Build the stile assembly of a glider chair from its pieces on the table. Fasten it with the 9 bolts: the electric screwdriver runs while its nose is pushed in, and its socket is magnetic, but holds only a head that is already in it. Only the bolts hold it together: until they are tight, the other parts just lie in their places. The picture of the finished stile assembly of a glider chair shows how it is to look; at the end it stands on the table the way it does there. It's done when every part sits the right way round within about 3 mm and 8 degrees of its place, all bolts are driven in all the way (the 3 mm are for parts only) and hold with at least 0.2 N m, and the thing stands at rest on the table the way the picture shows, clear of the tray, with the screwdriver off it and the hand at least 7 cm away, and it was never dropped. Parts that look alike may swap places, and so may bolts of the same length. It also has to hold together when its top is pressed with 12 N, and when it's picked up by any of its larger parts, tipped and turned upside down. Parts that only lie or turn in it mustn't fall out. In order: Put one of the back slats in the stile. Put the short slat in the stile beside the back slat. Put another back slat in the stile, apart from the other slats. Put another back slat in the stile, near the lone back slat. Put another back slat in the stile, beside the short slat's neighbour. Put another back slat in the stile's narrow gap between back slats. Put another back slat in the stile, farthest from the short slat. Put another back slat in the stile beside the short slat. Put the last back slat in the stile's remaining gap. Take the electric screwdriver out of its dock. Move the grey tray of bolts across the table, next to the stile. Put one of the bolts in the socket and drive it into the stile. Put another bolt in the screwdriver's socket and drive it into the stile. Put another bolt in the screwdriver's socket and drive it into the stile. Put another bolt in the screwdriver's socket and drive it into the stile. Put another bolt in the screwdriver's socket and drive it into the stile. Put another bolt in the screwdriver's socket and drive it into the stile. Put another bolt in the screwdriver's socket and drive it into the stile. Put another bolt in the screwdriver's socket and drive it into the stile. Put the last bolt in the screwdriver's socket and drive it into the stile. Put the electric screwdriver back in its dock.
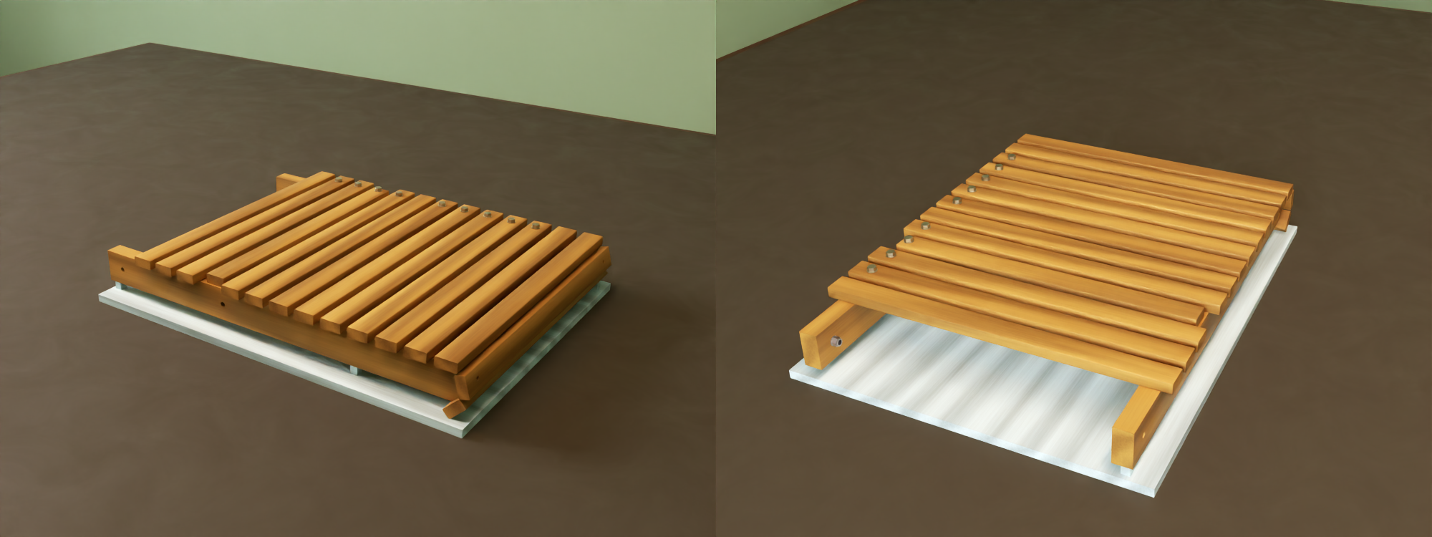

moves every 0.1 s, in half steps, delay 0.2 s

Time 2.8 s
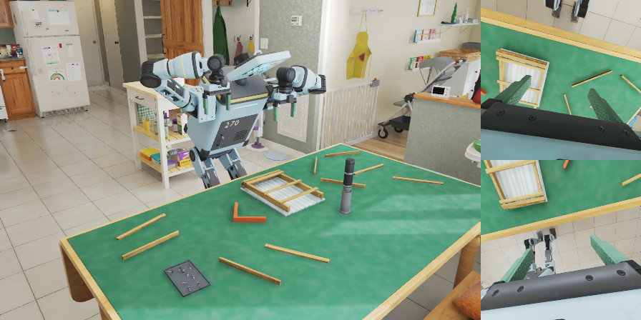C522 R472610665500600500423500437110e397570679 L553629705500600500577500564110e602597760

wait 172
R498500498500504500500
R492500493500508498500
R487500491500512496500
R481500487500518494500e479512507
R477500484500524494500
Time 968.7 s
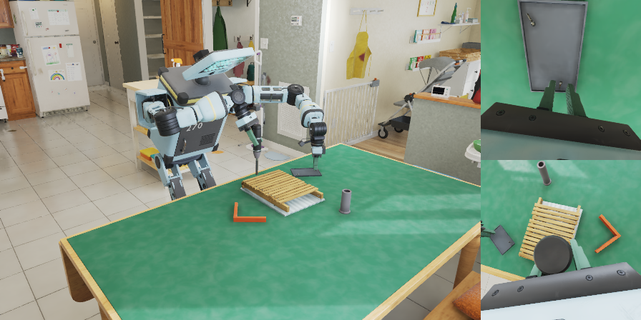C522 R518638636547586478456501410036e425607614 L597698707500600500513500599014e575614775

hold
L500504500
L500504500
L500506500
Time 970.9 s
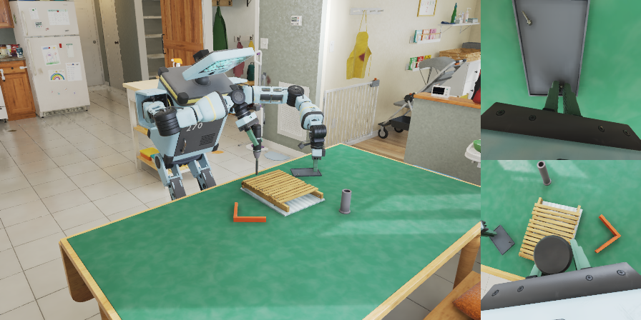C522 R518638636547586478456501410036e425607614 L597701707500600500514500599006e575616774

hold
hold
L500500500
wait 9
L496500500
L492500501
L490500503
L488500503
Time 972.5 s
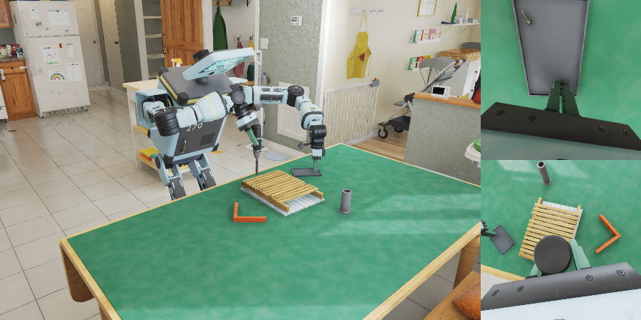C522 R518638636547586478456501410036e425607614 L596701707500600500514500599006e575616774

L490500501
L494500500500500500514
hold
L500500500500500500493
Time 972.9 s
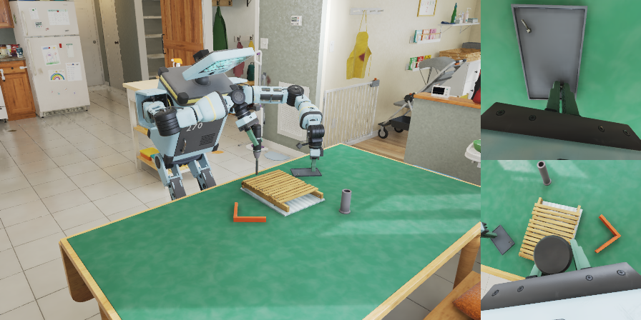C522 R518638636547586478456501410036e425607614 L594701708500600500514500599008e574616775

hold
hold
hold
L500500500500500500504
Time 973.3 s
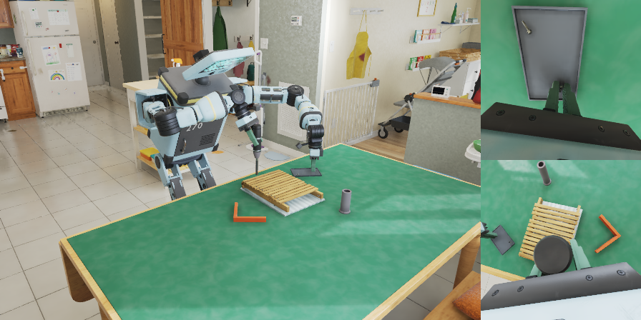C522 R518638636547586478456501410036e425607614 L594701708500600500514500599007e574616775

L500498500
L500496500
L500492500
L500488500
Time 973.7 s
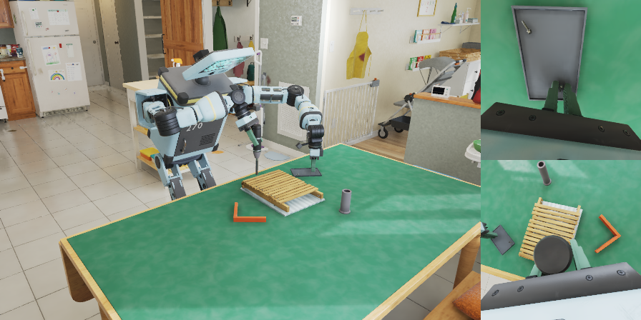C522 R518638636547586478456501410036e425607614 L594701708500600500514500599011e574615775

L500486500
L500488500500500500512
L502492500
L506496498500500500533
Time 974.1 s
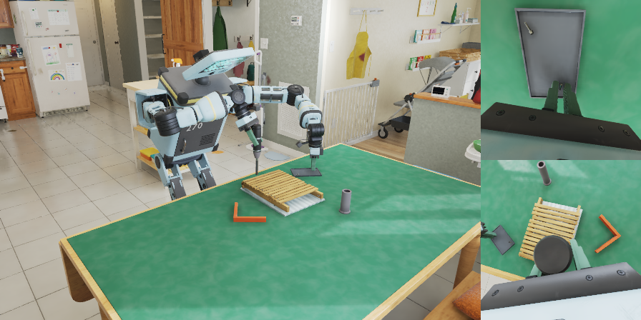C522 R518638636547586478456501410036e425607614 L594699708500600500514500599011e574615776

L510498499
L514500499
L510500499
hold
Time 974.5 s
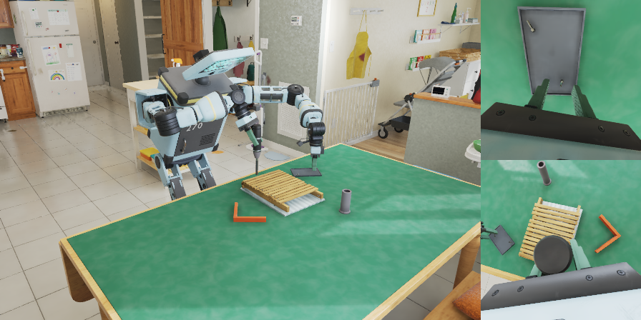C522 R518638636547586478456501410036e425607614 L595698707500600500514500599049e574614776

hold
hold
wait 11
L500500500500500500460
L500500502500498500500
